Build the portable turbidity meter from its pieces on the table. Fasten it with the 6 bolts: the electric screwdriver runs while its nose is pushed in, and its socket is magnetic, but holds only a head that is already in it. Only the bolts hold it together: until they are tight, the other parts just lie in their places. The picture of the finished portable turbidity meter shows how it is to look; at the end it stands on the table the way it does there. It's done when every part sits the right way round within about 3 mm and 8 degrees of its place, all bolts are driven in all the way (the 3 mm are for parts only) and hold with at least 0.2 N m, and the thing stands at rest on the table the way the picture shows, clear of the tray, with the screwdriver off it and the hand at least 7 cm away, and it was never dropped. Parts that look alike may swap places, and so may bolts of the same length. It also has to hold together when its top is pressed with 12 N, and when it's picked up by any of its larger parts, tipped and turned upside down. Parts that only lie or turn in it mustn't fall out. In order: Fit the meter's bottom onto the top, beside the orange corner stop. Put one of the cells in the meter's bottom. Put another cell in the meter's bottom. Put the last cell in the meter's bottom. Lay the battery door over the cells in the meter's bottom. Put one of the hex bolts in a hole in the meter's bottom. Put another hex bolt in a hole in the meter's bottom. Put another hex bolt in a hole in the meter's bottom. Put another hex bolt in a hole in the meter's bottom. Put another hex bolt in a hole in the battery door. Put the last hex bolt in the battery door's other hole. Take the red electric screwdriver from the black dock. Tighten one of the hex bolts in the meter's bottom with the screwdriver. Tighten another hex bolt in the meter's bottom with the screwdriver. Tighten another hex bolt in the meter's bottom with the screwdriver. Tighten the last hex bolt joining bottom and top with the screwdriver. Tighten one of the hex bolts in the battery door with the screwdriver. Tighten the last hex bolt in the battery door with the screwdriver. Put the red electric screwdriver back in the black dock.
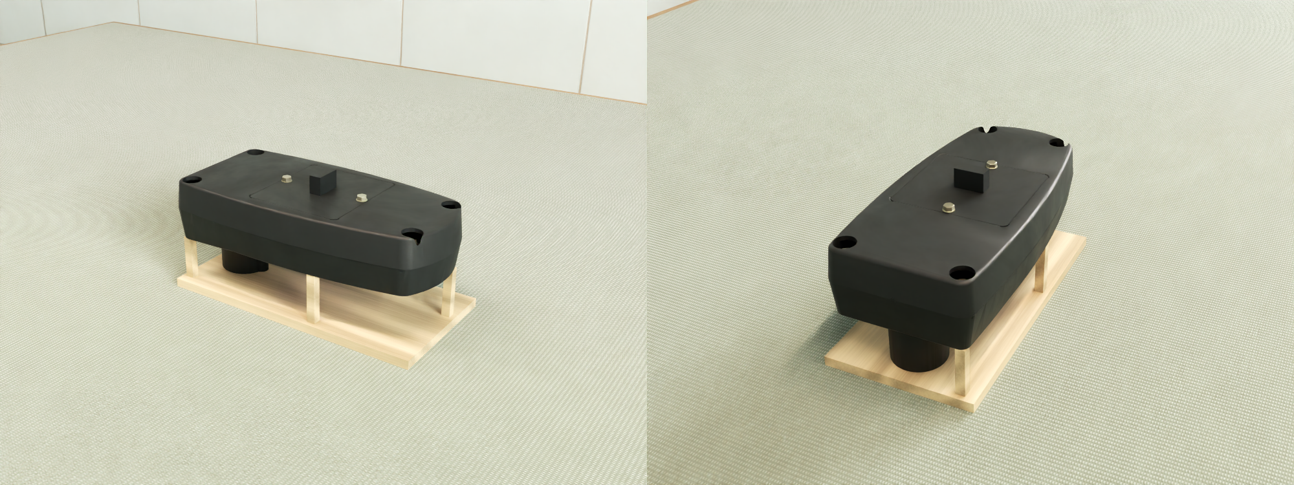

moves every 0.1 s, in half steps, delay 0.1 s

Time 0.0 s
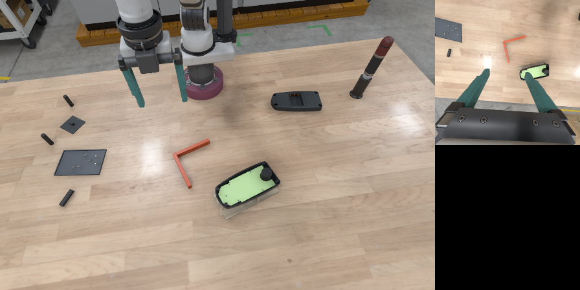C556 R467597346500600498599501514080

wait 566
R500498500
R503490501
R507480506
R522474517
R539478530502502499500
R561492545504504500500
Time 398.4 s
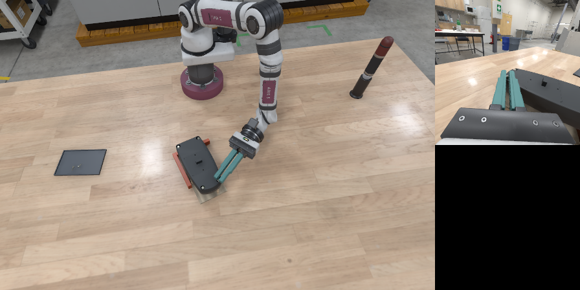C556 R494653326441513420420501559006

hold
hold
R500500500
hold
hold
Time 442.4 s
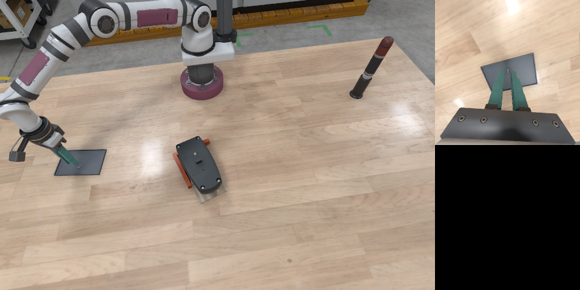C556 R380666348502600501407501537014

hold
hold
hold
hold
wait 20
R500504500500498500500
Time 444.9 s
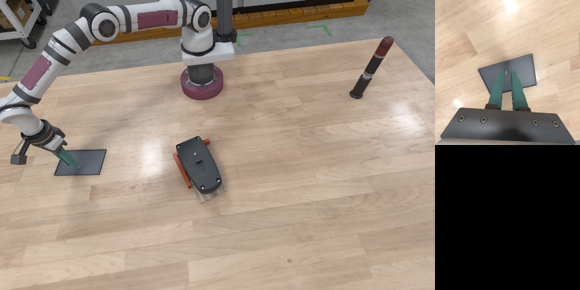C556 R380667348501600501407500536014

R501512497500492500500
R503522497500486500500
R505530496500486500500
R503532497500490500500
R501522497
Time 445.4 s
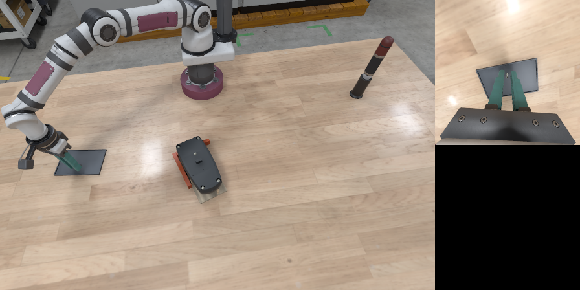C556 R380672347501600501404500528014

R500512500
hold
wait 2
R500500500500500500486
hold
hold
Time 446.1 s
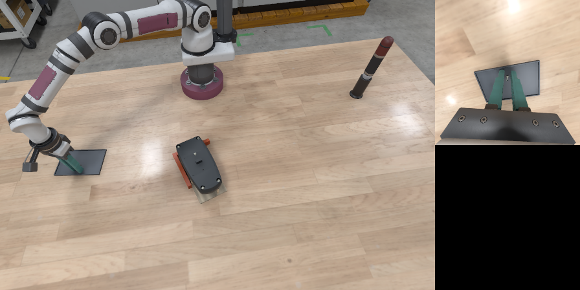C556 R380674347501600501404500527014

hold
hold
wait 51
R500494500
R500484500500498500500
R504472500502492499500
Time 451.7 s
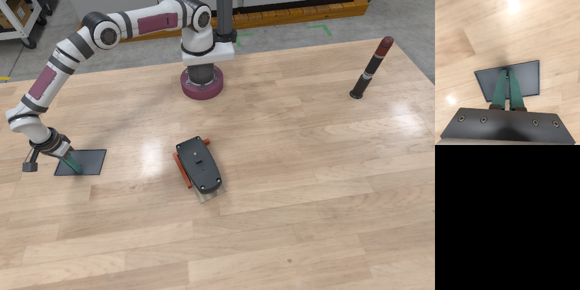C556 R380673347501600501404500527006

R513462501506480500500
R524458501513464499500
R535464501516448498500
R543472500520436496500
R549478500522432496500
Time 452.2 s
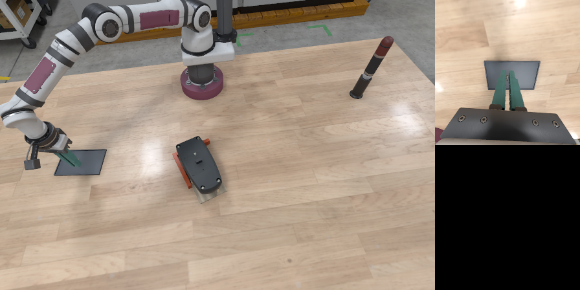C556 R386664347499600510400499497006

R549478500524430495500
R550480502524432495500
R550480502526432494500
R550482502525432492500
R549484500525432492500
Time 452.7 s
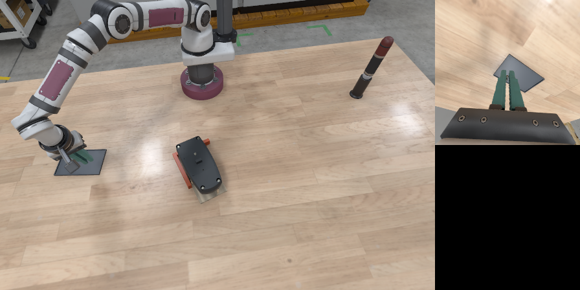C556 R398659348490596527420509440006

R547484499527432492500
R546484497529434491500
R547484499529434491500
R547484499529436491500
R549486498529436491500
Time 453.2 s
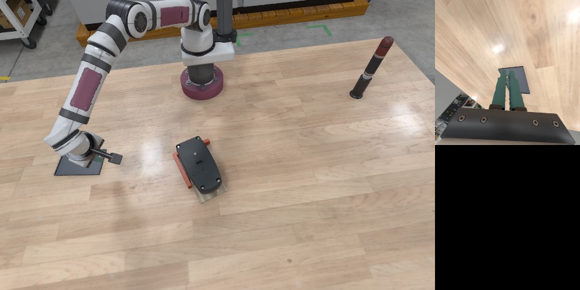C556 R411654348476589539469532410006

R549488498531436492500
R549486498533436491500
R548484496533438491500
R550484496535438491500
R552486495536438493500
